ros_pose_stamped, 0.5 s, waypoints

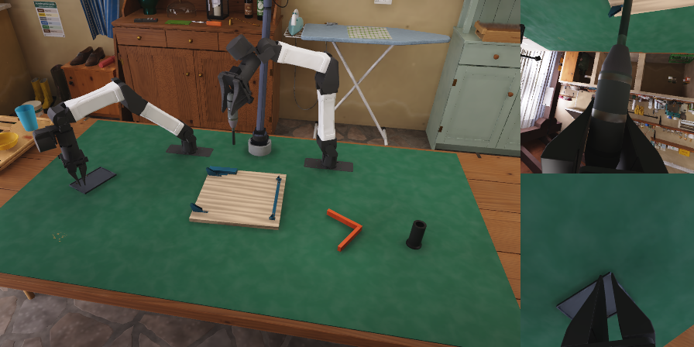R 442 -567 69, 3 2 -100, 68 -73 0, 12. L 290 -53 326, 79 -36 -50, 42 91 0, 35. Camera 1441 267 916, -80 -15 -58, -18 98 0
right_pose: {position: {x: 0.4422, y: -0.5668, z: 0.0691}, orientation: {x: -0.931, y: -0.366, z: -0.017, w: 0.006}}
right_gripper: {position: 0.0124}
left_pose: {position: {x: 0.2899, y: -0.0528, z: 0.3261}, orientation: {x: 0.187, y: 0.845, z: -0.107, w: 0.490}}
left_gripper: {position: 0.0348}

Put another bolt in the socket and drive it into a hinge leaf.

right_pose: {position: {x: 0.3856, y: -0.6385, z: 0.0622}, orientation: {x: -0.960, y: -0.280, z: -0.003, w: 0.002}}
right_gripper: {position: 0.0127}
left_pose: {position: {x: 0.2899, y: -0.0527, z: 0.3261}, orientation: {x: 0.187, y: 0.845, z: -0.107, w: 0.490}}
left_gripper: {position: 0.0248}
